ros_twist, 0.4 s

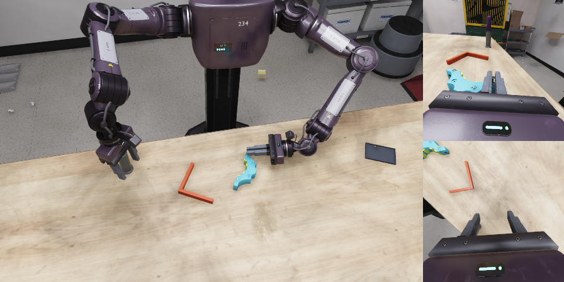R 590 -366 265, 9 16 -98, 86 -50 0, 62. L 423 39 60, -11 -98 -14, -99 11 -1, 6. Base. Camera 1183 -183 1108, -62 6 -79, 10 99 0

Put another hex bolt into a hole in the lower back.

right_twist: {linear: {x: 0.000, y: 0.000, z: 0.000}, angular: {x: 0.00, y: 0.00, z: 0.00}}
right_gripper: {position: 0.062}
left_twist: {linear: {x: -0.003, y: -0.006, z: -0.003}, angular: {x: 0.00, y: 0.00, z: 0.00}}
left_gripper: {position: 0.000}
cmd_vel: {linear: {x: 0.000, y: 0.000}, angular: {z: 0.000}}
